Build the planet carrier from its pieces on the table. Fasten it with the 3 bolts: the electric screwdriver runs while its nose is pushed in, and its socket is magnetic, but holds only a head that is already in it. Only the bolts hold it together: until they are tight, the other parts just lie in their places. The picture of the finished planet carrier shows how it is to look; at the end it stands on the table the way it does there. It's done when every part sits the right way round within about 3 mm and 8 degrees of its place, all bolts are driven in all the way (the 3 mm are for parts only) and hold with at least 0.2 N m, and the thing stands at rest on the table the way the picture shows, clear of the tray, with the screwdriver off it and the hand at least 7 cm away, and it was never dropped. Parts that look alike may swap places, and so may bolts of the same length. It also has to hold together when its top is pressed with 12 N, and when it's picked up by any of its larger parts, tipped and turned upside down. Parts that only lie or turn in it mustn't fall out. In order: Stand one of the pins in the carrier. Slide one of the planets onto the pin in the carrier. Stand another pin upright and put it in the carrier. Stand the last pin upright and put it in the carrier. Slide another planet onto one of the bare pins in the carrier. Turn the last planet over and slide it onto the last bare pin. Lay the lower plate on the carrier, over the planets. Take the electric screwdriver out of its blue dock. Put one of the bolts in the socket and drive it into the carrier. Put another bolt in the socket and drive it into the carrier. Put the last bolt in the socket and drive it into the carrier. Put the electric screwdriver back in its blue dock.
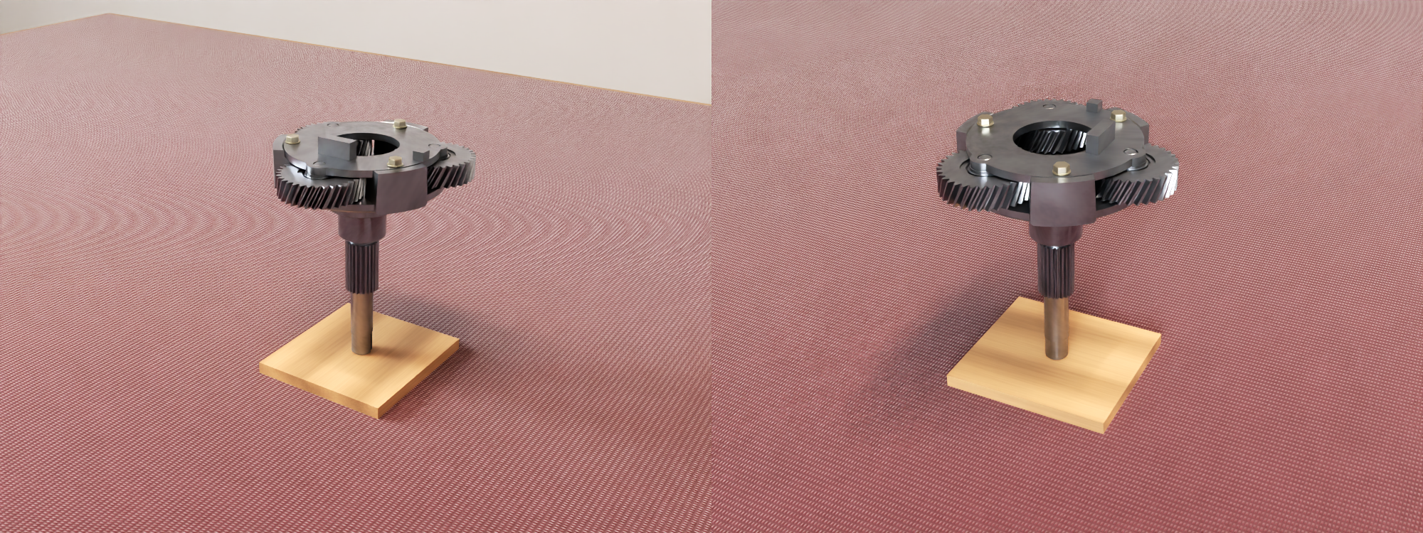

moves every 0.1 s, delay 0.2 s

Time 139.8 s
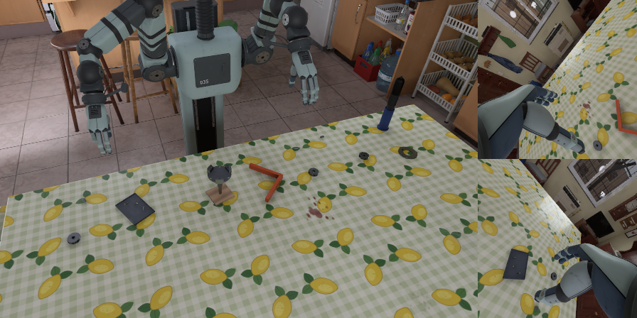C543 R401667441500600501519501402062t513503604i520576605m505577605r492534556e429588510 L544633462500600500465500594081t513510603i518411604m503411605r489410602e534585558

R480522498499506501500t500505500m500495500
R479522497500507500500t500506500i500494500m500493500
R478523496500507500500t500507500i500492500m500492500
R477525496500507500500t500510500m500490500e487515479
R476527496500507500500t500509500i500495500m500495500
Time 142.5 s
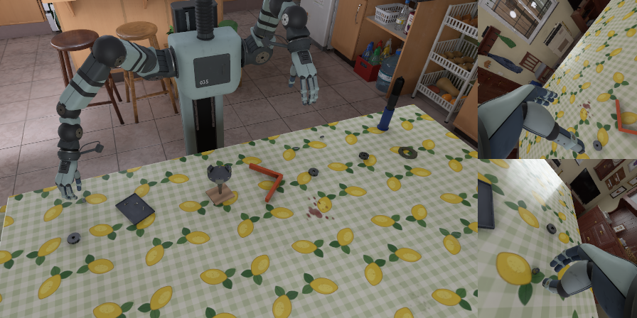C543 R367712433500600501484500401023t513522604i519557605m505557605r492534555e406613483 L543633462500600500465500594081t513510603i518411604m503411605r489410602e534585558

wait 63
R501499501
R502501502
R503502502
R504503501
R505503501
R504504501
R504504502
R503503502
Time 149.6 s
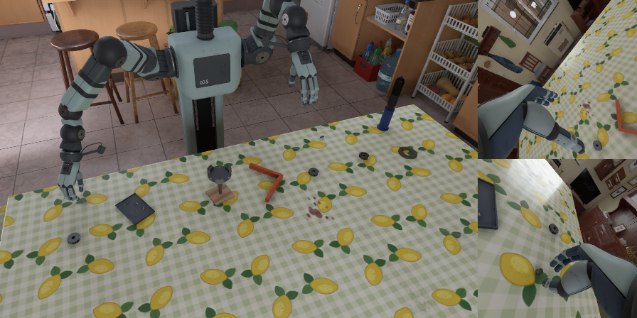C543 R369714433500600500484500401023t513522604i519557605m505557605r492534555e406614483 L543633462500600500465500594081t513510603i518411604m503411605r489410602e534585558

R504503501
R504503501
R504503501
R503504501
R502504501
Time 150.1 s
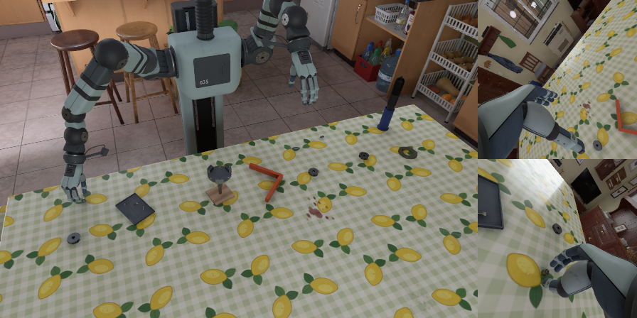C543 R371716433500600501484500401023t513522604i519557605m505557605r492534555e407615482 L543633462500600500465500594081t513510603i518411604m503411605r489410602e534585558

R501504501
R501503501
R501503501
R500502501
R500501501
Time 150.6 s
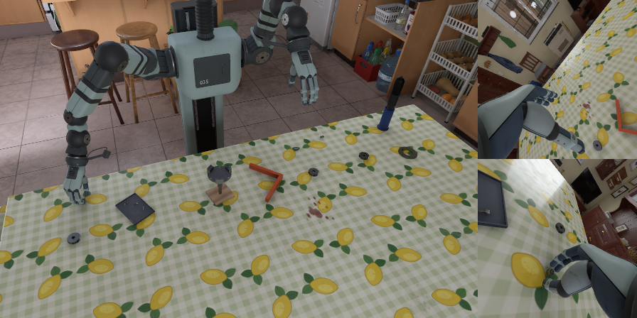C543 R372719433500600501484501401023t513522604i519557605m505557605r492534555e407616481 L543633462500600500465500594081t513510603i518411604m503411605r489410602e534585558

hold
R501500501
hold
R500501501
hold
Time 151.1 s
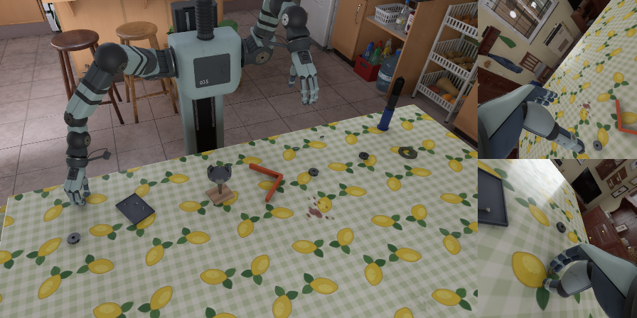C543 R372720433500600501484500401023t513522604i519557605m505557605r492534555e407617480 L543633462500600500465500594081t513510603i518411604m503411605r489410602e534585558

hold
Ri501500500
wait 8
Ri499500500
hold
Ri500499500m500499500
R501498501t500502500
R501497501t500506499i500497499m500497499r500500499
R501496501t501508499i499496499m500496499r500500497
Rt501507499i499496499m500496499
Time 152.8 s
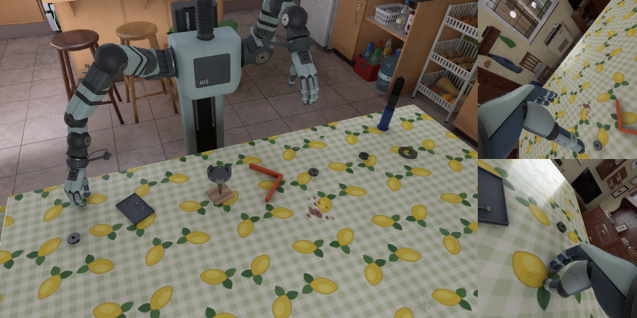C543 R372720433500600501484500401021t513522604i520556605m505556605r492534555e407617480 L543633462500600500465500594081t513510603i518411604m503411605r489410602e534585558

Rt500505499i500497500m500497499
R500499501i500498500r500500498
Rt500502500i500498500m500498500r500500498
Rt500502500i500498500m500498500r500500498
Rt500502500i500498500m500498500r500500498
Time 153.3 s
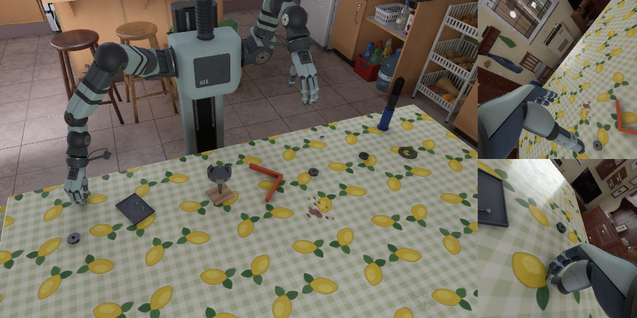C543 R372719433500600501484500401008t513531603i519551605m505551604r492534552e407617481 L543633462500600500465500594081t513510603i518411604m503411605r489410602e534585558

Rt500503499i500497499m500498499r500500498
Rt500503499m500497499r500501498
Rt500503499m500497500
hold
Ri500499500r500501499
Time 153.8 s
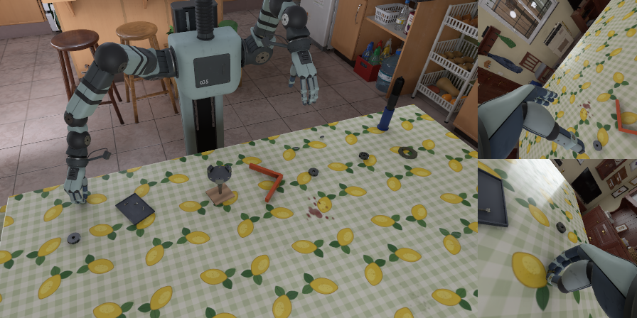C543 R372719433500600501484500401004t513532603i519548604m505549604r492534548e407617481 L543633462500600500465500594081t513510603i518411604m503411605r489410602e534585558

Rt500503499m500498499
Ri500498500
Rr499501499
hold
Rt500504499
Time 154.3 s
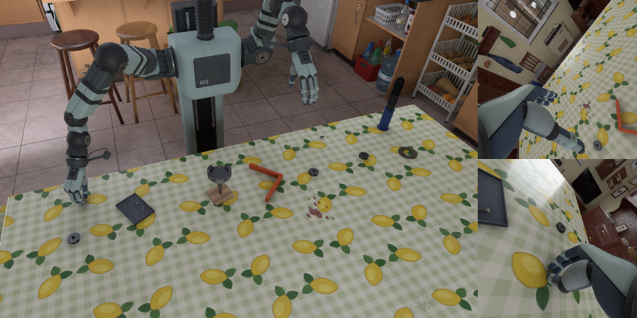C543 R372719433500600501484500401004t513532603i520548604m505549604r492535547e407617481 L543633462500600500465500594081t513510603i518411604m503411605r489410602e534585558

Rm500497499
hold
hold
hold
hold
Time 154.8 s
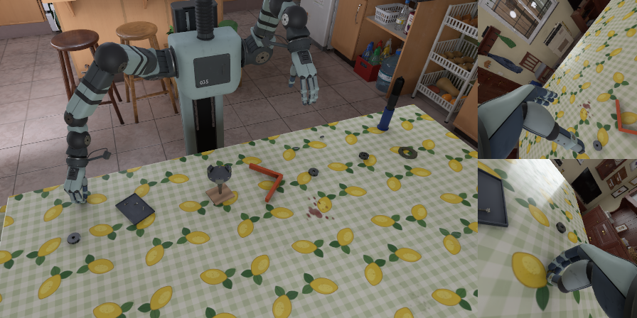C543 R372719433500600501484500401003t513533603i520548605m505549605r491536547e407617481 L543633462500600500465500594081t513510603i518411604m503411605r489410602e534585558

hold
Ri499498500
hold
Rt501504499
Ri500497499m500496499
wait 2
Rt500505499
Ri499498499
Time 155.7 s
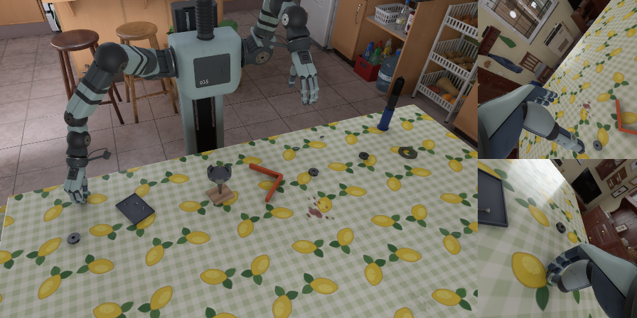C543 R371719433500600500484500401003t514532603i520547605m505548605r491536547e407617481 L543633462500600500465500594081t513510603i518411604m503411605r489410602e534585558

hold
hold
hold
hold
hold
hold
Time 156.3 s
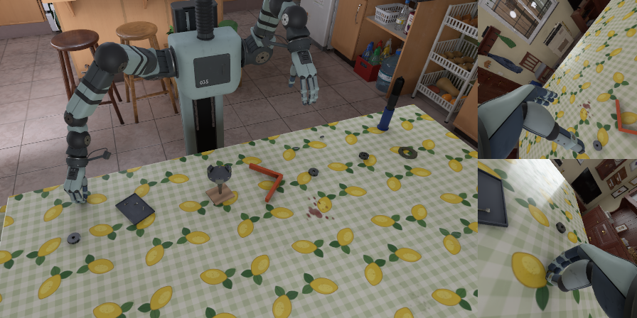C543 R372719433500600500484500401003t514532604i519548605m505548605r491536547e407617481 L543633462500600500465500594081t513510603i518411604m503411605r489410602e534585558

Rm500496498
Ri500498500
hold
hold
hold
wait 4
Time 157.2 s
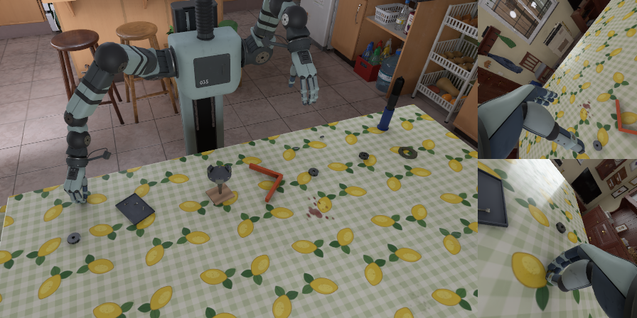C543 R372719433500600500484500401003t514532604i520548605m506548605r491536547e407617481 L543633462500600500465500594081t513510603i518411604m503411605r489410602e534585558

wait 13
R501498501
R501497501
R501493501t500506498i499497499m499495498
R502487501499499500500
R508483502499496500500
R517482502500492500500
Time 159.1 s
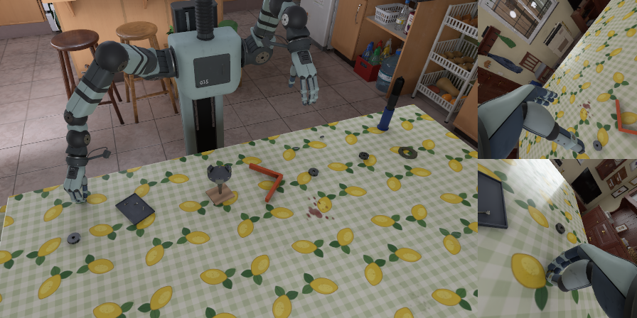C543 R372717433500600500485500401003t514532604i520548605m505547604r491536547e407615482 L543633462500600500465500594081t513510603i518411604m503411605r489410602e534585558

R526483502500488500500
R533486502500485500500
R536488503500482500500
R538487502500481500500t499506498
R538487501500481500500
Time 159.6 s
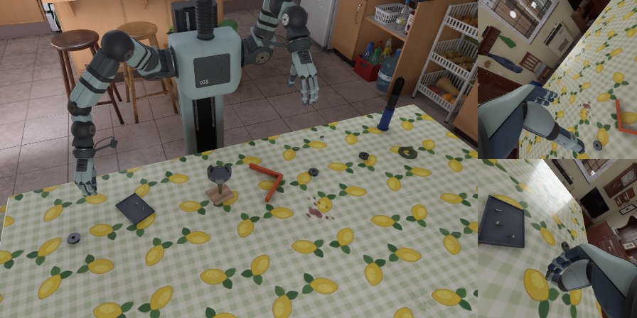C543 R386709434500600500508500400002t514532604i520548605m505547604r491536547e413608485 L544633462500600500465500594081t513510603i518411604m503411605r489410602e534585558

R538487502500481500500
R538487502500481499500
R539488502500482499500
R538489502500482500500
R538489503500481500500m500497499
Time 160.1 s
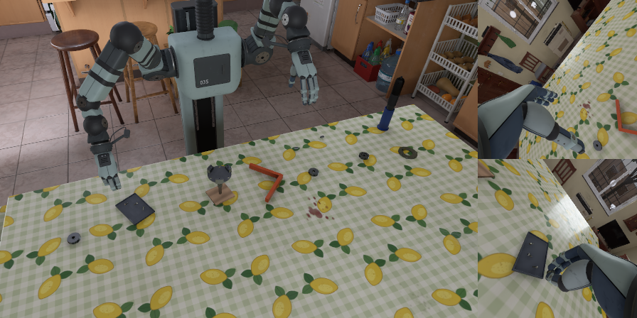C543 R406703434500600500542500409002t513532604i520548605m505547604r491536547e420604489 L543633462500600500465500594081t513510603i518411604m503411605r489410602e534585558

R538487503500481500500
R539486503500481500500
R539487503500482500500e517499503
R539489503500482499500
R539490503500481500500
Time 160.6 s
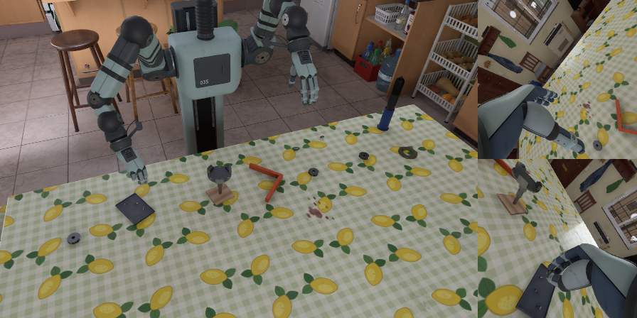C543 R427696435500600500570500429002t513533604i520548605m505547605r491536547e428601492 L543633462500600500465500594081t513510603i518411604m503411605r489410602e534585558

R539489503500481500500
R539488504500481500500
R538488504500482499500
R537489503500482499500
R538489503500481500500
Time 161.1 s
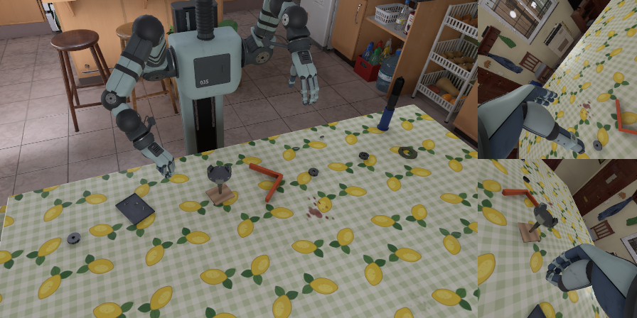C543 R448691437500600500590500457002t513533604i520548605m505547605r491536547e435601493 L544633462500600500465500594081t513510603i518411604m503411605r489410602e534585558

R538489502500481500500
R538489502500482500500
R537490502500483500500
R535491503500483499500
R529496503500486499500
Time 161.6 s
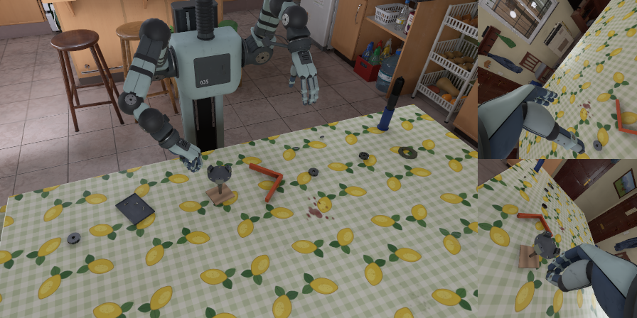C543 R468685438500600500600500490002t513533604i520548605m505547605r491536547e439604492 L544633462500600500465500594081t513510603i518411604m503411605r489410602e534585558

R519504501500491500500
R511509501500494500500
R505509501m500496498
R501506501
hold
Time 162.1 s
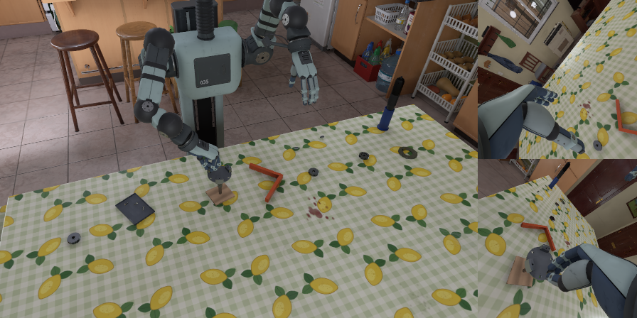C543 R478687438500600500600500507002t513533604i520548605m505547605r491536547e441609488 L544633462500600500465500594081t513510603i518411604m503411605r489410602e534585558

hold
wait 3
Rm500497498
hold
hold
hold
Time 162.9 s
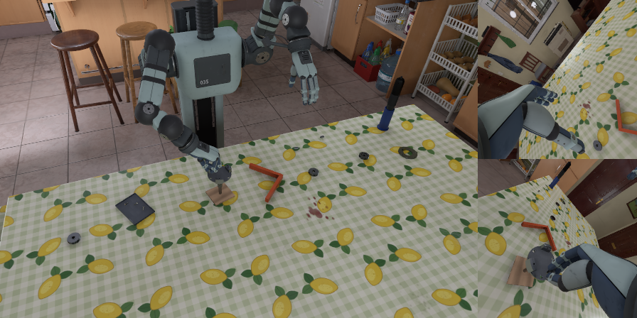C543 R478688438500600500600500507002t513533604i520548605m505547604r491536547e441610488 L544633462500600500465500594081t513510603i518411604m503411605r489410602e534585558

hold
Ri500496499
hold
hold
Ri499497499
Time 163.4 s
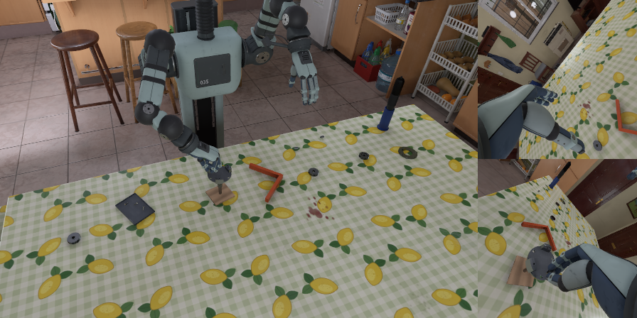C543 R478688438500600500600500507002t513533604i520547605m505547604r491536547e441610488 L544633462500600500465500594081t513510603i518411604m503411605r489410602e534585558

hold
hold
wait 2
Rm500497499
hold
hold
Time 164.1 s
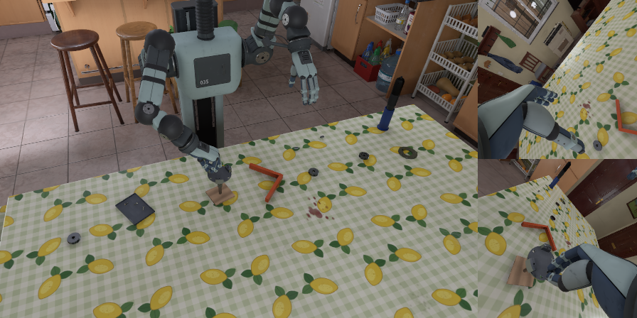C543 R478688438500600500600500507002t513533604i520547605m505547604r491536547e441610488 L544633462500600500465500594081t513510603i518411604m503411605r489410602e534585558

hold
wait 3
Rt501507498
hold
hold
Rt500506498i499496499
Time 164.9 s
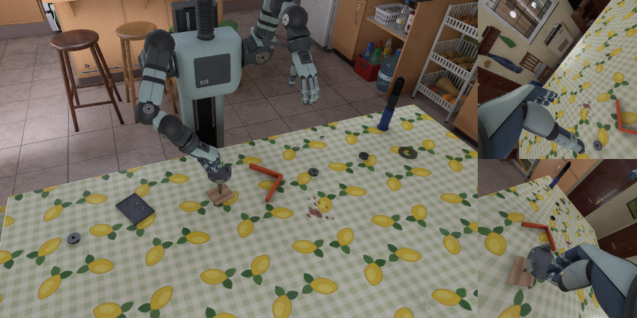C543 R478688438500600500600500507002t513533604i520547605m505547605r491536547e441610488 L544633462500600500465500594081t513510603i518411604m503411605r489410602e534585558

hold
hold
R500500501i499496498
R500504501
R500508501
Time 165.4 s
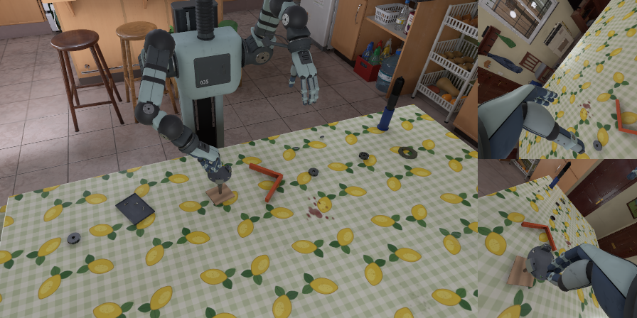C543 R478688438500600500600500507002t513533604i520547605m505547605r491536547e441610488 L544633462500600500465500594081t513510603i518411604m503411605r489410602e534585558

R500510500
R500511500
R500509500
R499507501
hold
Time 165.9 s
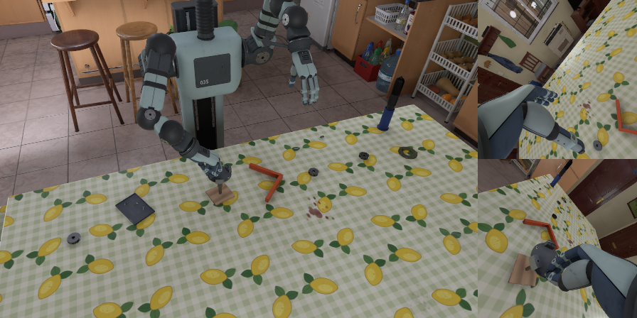C543 R478693438500600500600500507002t513533604i520547605m505547605r491536547e442612487 L544633462500600500465500594081t513510603i518411604m503411605r489410602e534585558

R499501502
R500500501
hold
R500500501
R500501501
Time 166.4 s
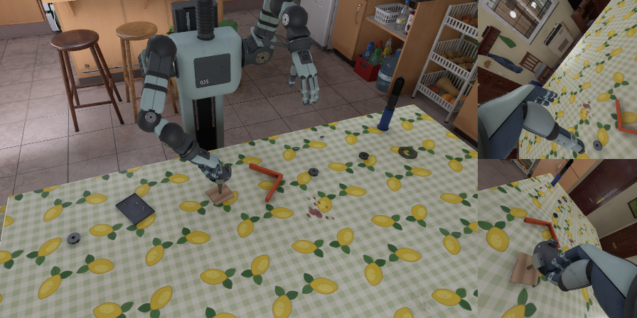C543 R478695438500600500600500507002t513533604i520547605m505547605r491536547e442613486 L544633462500600500465500594081t513510603i518411604m503411605r489410602e534585558

hold
R501500501
R501500502i499497499
R500500502
hold
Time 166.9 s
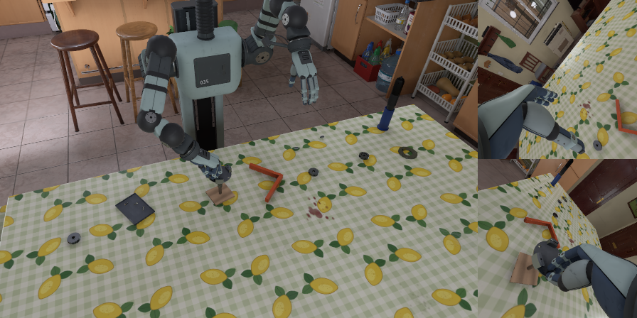C543 R478695438500600500600500507002t513532604i520547605m505546604r491536547e443613486 L544633462500600500465500594081t513510603i518411604m503411605r489410602e534585558

R499500502
hold
R499500501
R499500500
hold
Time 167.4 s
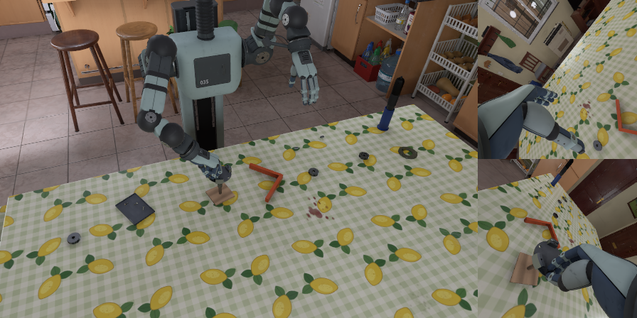C543 R478695438500600500600500507002t513533604i519547605m505547604r491536547e443613486 L544633462500600500465500594081t513510603i518411604m503411605r489410602e534585558

R500500500
R501500500t499507498
hold
R501499501
R501500502
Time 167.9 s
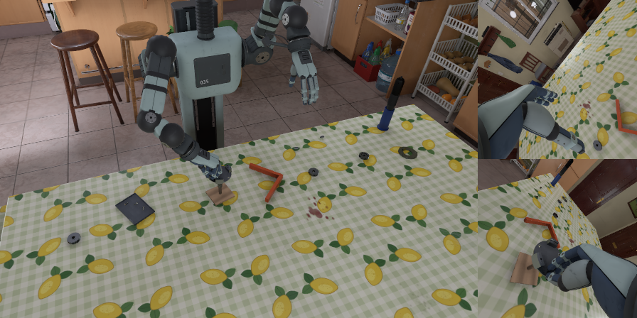C543 R478695438500600500600500507002t513532604i519547605m505547604r491536547e442613486 L544633462500600500465500594081t513510603i518411604m503411605r489410602e534585558

R500500503
hold
R499499502
R498500502
R498500501t500507497
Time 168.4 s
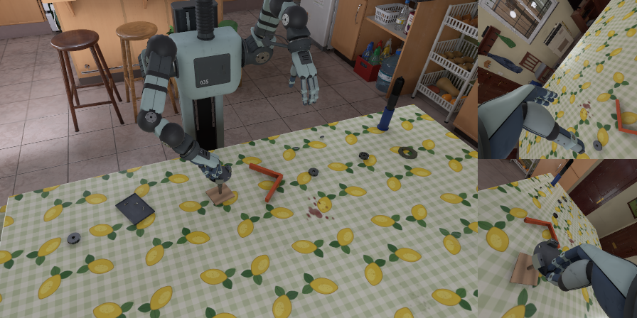C543 R478695438500600500600500507002t513533604i519547605m505547604r491536547e443613486 L544633462500600500465500594081t513510603i518411604m503411605r489410602e534585558

R499500500
R500500499
hold
R501500500
hold
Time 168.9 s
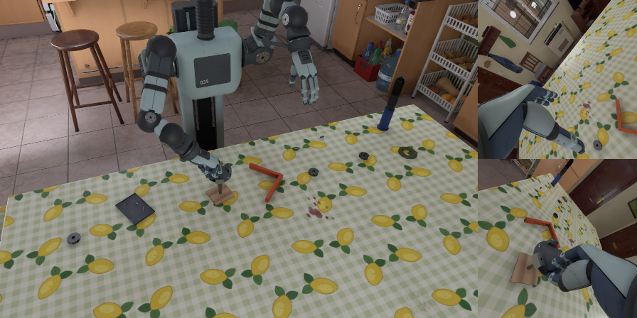C543 R478695438500600500600500507002t513533603i519547605m505547605r491536547e442613486 L544633462500600500465500594081t513510603i518411604m503411605r489410602e534585558

R500500502
hold
hold
Rt501507498
hold
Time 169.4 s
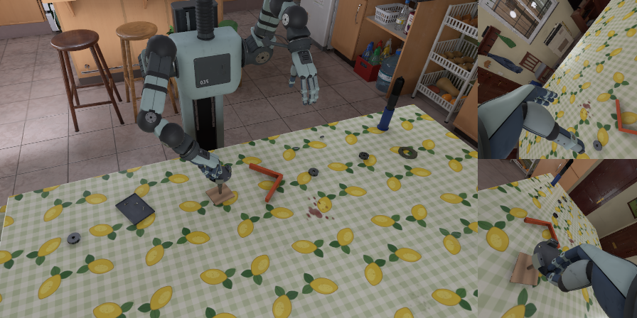C543 R478695438500600500600500507002t513533603i519547605m505547604r491536547e442613486 L544633462500600500465500594081t513510603i518411604m503411605r489410602e534585558

Re485495498
hold
hold
hold
hold
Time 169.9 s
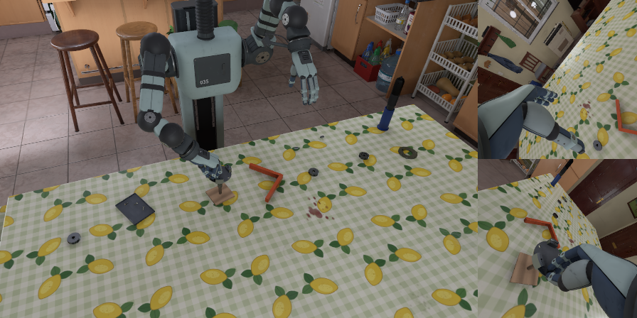C543 R478695438500600500600500507002t513533604i519547605m505547604r491536547e439611486 L543633462500600500465500594081t513510603i518411604m503411605r489410602e534585558

hold
hold
hold
hold
hold
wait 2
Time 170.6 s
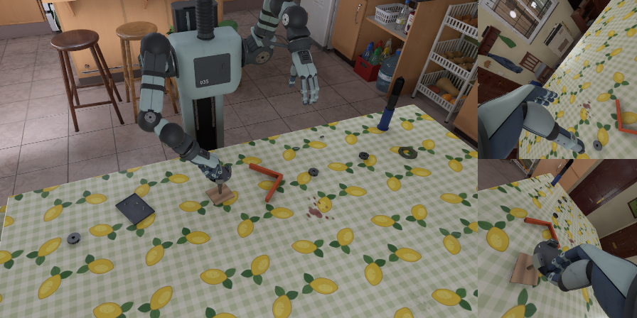C543 R478695438500600500600500507002t513533604i519547605m505547604r491536547e439611486 L544633462500600500465500594081t513510603i518411604m503411605r489410602e534585558

hold
hold
Rt500507498
hold
hold
hold
Rt500507497
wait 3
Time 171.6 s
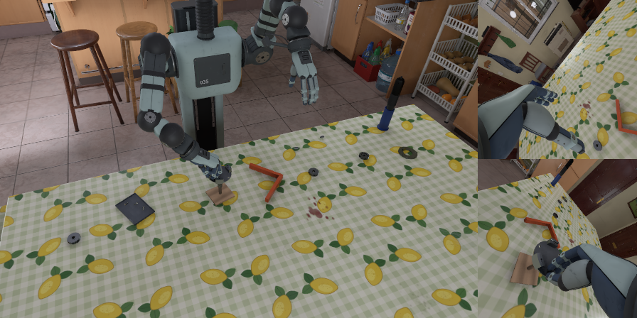C543 R478695438500600500600500507002t513533604i519547605m505547604r491536547e439611486 L544633462500600500465500594081t513510603i518411604m503411605r489410602e534585558

hold
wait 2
Rt500505499i500498500m500498500
Rt500501500i500499500m500499500
Rt500499500i500501500m500501500
hold
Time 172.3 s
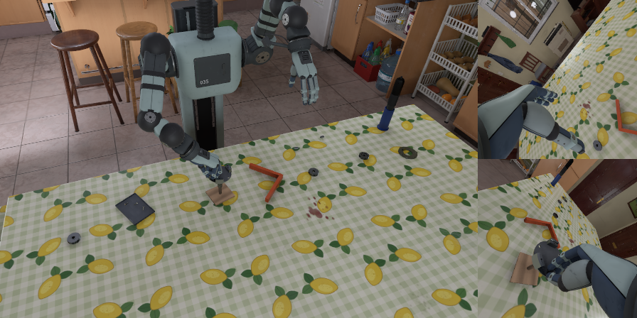C543 R478695438500600500600500507002t513532604i520547606m505547605r491536547e439611486 L544633462500600500465500594081t513510603i518411604m503411605r489410602e534585558

Ri500501500m500502500
Rt500499500i500502500
Rt500496500i500504500m500505501
Ri500504500m500506501
Rm500506501
Rt500499500m500502500
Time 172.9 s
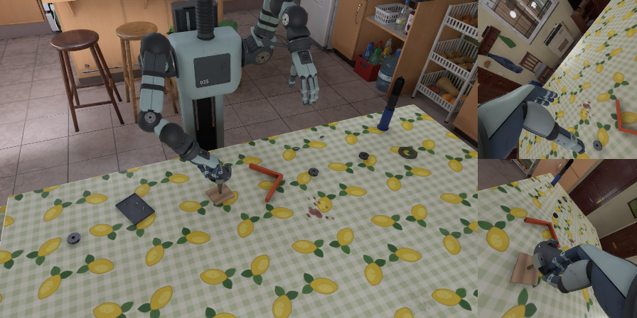C543 R478695438500600500600500507011t513528604i520551605m505551605r491536547e439611486 L544633462500600500465500594081t513510603i518411604m503411605r489410602e534585558

hold
Rt500501500
Rm500499500
hold
hold
hold
Rm500499499
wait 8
Rm499501501
hold
hold
hold
hold
hold
Rm501500500
hold
hold
hold
hold
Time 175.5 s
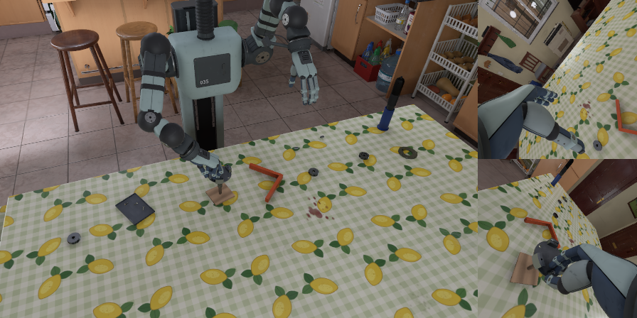C543 R478695438500600500600500507012t513528604i520553605m505552604r491536547e439611486 L544633462500600500465500594081t513510603i518411604m503411605r489410602e534585558

hold
Rm500500499
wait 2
R500499501m499500500
R500497501
R500495501
R499490501
R499486501
R499483501t500498500i500501500m501501501r500499503
R500482501r501498505
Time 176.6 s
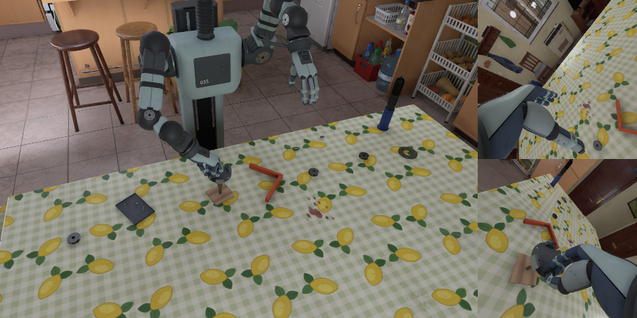C543 R478691438500600500600500507012t513528604i520553605m504552604r491536547e438609487 L544633462500600500465500594081t513510603i518411604m503411605r489410602e534585558

R500484501t500497501i500501500m501501501r501498506
R500489501r500499505
Rr500500504
R500498501t500499500
hold
